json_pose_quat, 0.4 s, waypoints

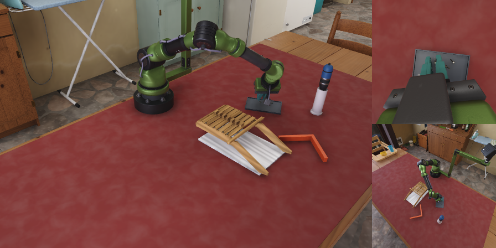R 312 335 37, -41 37 -83, 67 74 0, 13. Camera 985 -755 771, -59 56 -58, 69 73 1
{"arm": {"position": [0.312, 0.335, 0.037], "rotation": [0.269, -0.346, -0.893, -0.105], "gripper": 0.013}}

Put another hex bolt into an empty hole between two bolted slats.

{"arm": {"position": [0.310, 0.336, 0.028], "rotation": [0.269, -0.343, -0.894, -0.105]}}
